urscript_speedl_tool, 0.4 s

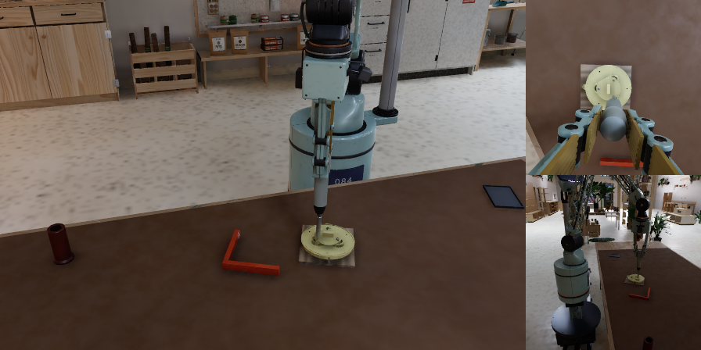R 127 494 922, 1 100 -1, -24 -1 -97, 36. Base. Camera 736, 0 49 87, 100 0 0

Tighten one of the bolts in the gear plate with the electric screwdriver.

speedl(in_tool([0.000, 0.000, 0.000, 0.00, 0.00, 0.00]), a=5)
rq_move(220)
set_base([0.000, 0.000, 0.000])
